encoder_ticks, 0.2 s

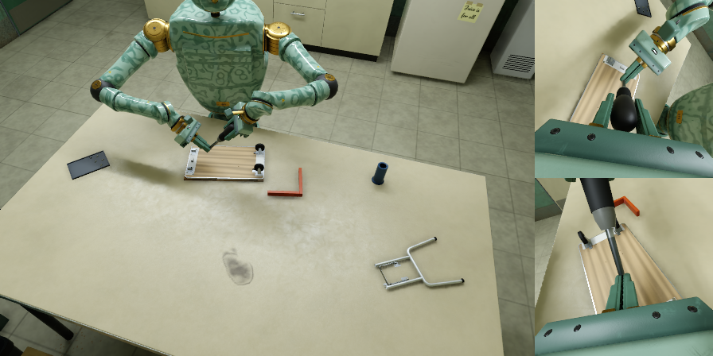R joints 73 44 -78 118 -123 50 -17, 473 -21 848, 20 73 -66, 96 -27 -1, 2. L joints 90 40 -71 99 137 -90 8, 497 70 957, -16 -61 -77, -94 -15 31, 34. Torso joints 231. Base. Camera 1477 246 1854, -65 -2 -76, -4 100 1
2874,2547,1158,3389,650,2611,1850,2,3077,2499,1237,3178,3612,1029,2138,34,231,0,0,2048

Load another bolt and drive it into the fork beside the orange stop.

2872,2546,1163,3390,657,2602,1847,5,3073,2499,1237,3183,3606,1035,2138,24,231,0,0,2048
